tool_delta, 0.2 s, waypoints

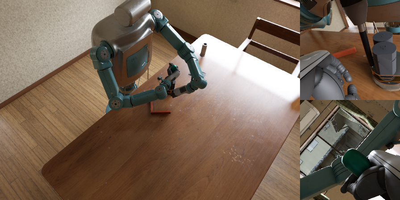R 148 1031 1099, -15 -13 98, 99 -4 15, 0, tips 12 51 119, 20 36 118, 6 40 75. L 190 1220 991, -11 94 33, 95 0 32, 1, tips 18 -35 106, 18 -59 108, 6 -44 74. Base. Camera 2031, 1 79 61, 100 -1 0

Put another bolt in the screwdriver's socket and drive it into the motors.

R496500499500499500500t519522487i502489493m500500495 L500500500500500500501t500500500i500500500m500500500 B500500500
